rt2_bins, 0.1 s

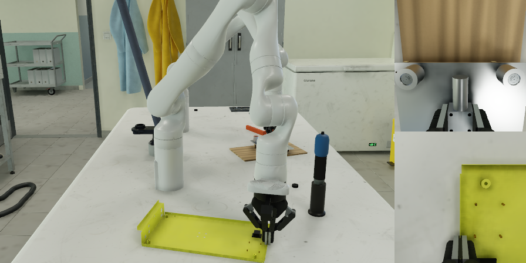R 325 -684 786, 0 0 -100, -97 24 0, 0. L 445 10 823, 0 0 -100, -32 95 0, 24. Camera 166 -1569 1303, -1 96 -28, 100 1 -1

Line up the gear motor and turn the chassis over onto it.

0 128 128 128 128 128 128 255 126 128 128 128 128 146 255
